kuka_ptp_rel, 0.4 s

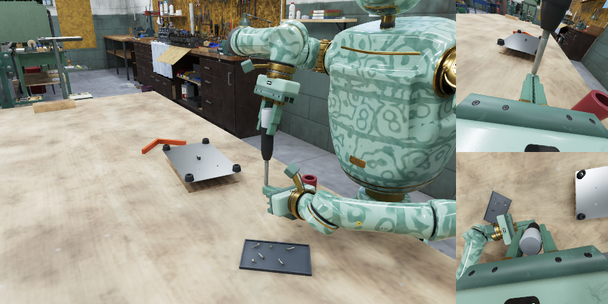R joints 113 13 -88 99 123 -113 123, 502 3 996, 27 0 -96, 0 -100 0, 31. L joints 45 31 -48 89 134 -61 117, 499 14 828, 0 -98 -21, -100 0 0, 2. Torso joints 237. Base. Camera 958 655 1251, -44 -82 -37, -88 48 -2

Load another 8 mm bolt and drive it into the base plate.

R: PTP_REL {A1 -0.07, A2 0.09, A3 0.34, A4 0.07, A5 0.20, A6 -0.46, A7 0.18}
R: GRIP(0.5)
L: PTP_REL {A1 0.05, A2 0.06, A3 -0.02, A4 0.12, A5 -0.01, A6 0.05, A7 0.07}
L: GRIP(3.3)
